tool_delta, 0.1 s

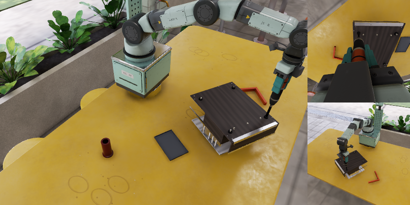R 487 603 735, 0 100 0, -80 0 -60, 34. Camera 911, 0 68 73, 100 0 0

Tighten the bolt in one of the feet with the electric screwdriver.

R500500504500500500466
